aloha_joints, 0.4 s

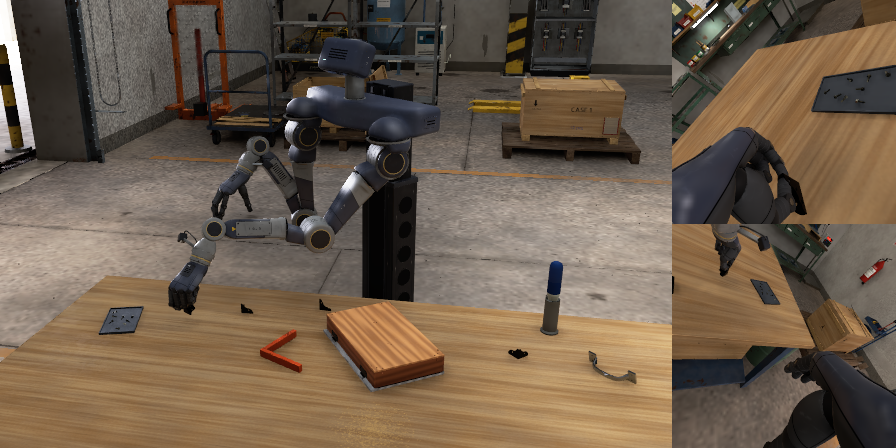R joints 16 5 20 142 21 -114 -22, 321 -284 169, 0 0 -100, 100 0 0, 96, tips 15 -12 123, 21 106 124, 4 106 125, -13 107 122, -28 104 102. L joints -22 50 -1 46 -23 -66 42, 671 27 48, 0 0 -100, -97 -26 0, 0, tips 17 -38 106, 19 -50 108, 7 -44 67, -10 -42 59, -22 -41 54. Torso joints 556. Base. Camera 1383 1634 946, -57 -74 -35, -79 62 -1
[-0.387, 0.871, -0.011, 0.795, -0.402, -1.153, 0.729, 0.00, 0.017, -0.038, 0.106, 0.019, -0.050, 0.108, 0.007, -0.044, 0.067, -0.010, -0.042, 0.059, -0.022, -0.041, 0.054, 0.271, 0.083, 0.349, 2.478, 0.364, -1.985, -0.380, 1.00, 0.015, -0.012, 0.123, 0.021, 0.106, 0.124, 0.004, 0.106, 0.125, -0.013, 0.107, 0.122, -0.028, 0.104, 0.102, 0.556, 0.000, 0.000, 0.000]

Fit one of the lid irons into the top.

[-0.292, 0.710, 0.028, 1.111, -0.423, -1.315, 0.691, 0.00, 0.018, -0.041, 0.105, 0.020, -0.048, 0.106, 0.007, -0.044, 0.067, -0.010, -0.041, 0.059, -0.021, -0.040, 0.054, 0.271, 0.084, 0.348, 2.477, 0.364, -1.985, -0.380, 1.00, 0.015, -0.012, 0.123, 0.021, 0.106, 0.124, 0.004, 0.106, 0.125, -0.013, 0.107, 0.122, -0.028, 0.104, 0.102, 0.556, 0.000, 0.000, 0.000]
